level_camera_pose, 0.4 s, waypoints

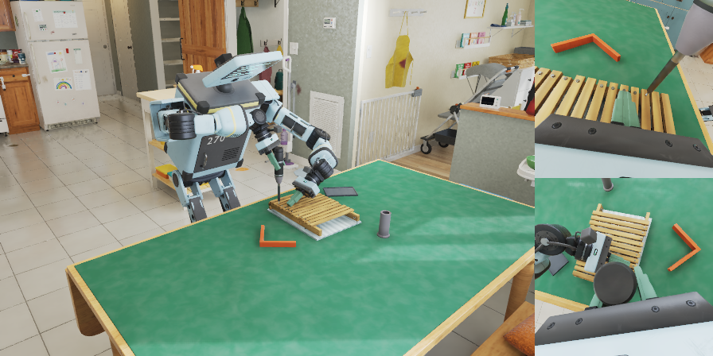R 47 583 1584, 47 85 -23, -45 0 -89, 36. L 92 744 1566, -69 53 -50, -58 1 81, 0. Base. Camera 804, 0 37 93, 100 0 0
R512646646547585477455500411036 L523686641431553450442501581000 B500500500

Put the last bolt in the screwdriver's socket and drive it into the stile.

R512646646546586477454500411026 L523686641432553450442501581000
